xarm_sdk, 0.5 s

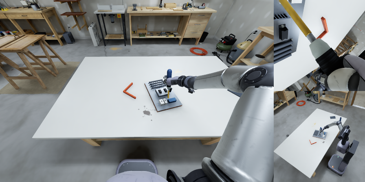R 627 -223 954, 93 -3 -36, -10 94 -31, 0, tips 14 55 99, 17 60 105, 4 33 102, -10 44 100. Base. Head 0 50. Camera 129 -2 1405, 65 0 -76, 0 -100 0
arm.set_servo_cartesian([627.4, -223.0, 954.0, -139.0, 61.5, -136.8])
arm.set_gripper_position(0)
arm.move_thumb(14.0, 54.6, 98.6)
arm.move_index(17.4, 60.3, 104.9)
arm.move_middle(4.2, 32.6, 101.8)
arm.move_ring(-10.3, 43.7, 100.3)
base.move(0.0, 0.0, 0.0)
head.move(-0.1, 49.6)

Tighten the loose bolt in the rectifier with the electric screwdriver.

arm.set_servo_cartesian([701.3, -238.5, 969.7, -125.0, 75.2, -123.6])
arm.move_thumb(14.8, 67.0, 91.2)
arm.move_index(17.5, 54.0, 103.7)
arm.move_middle(4.2, 28.0, 99.3)
arm.move_ring(-10.3, 44.5, 100.8)
base.move(0.0, -0.1, 0.0)
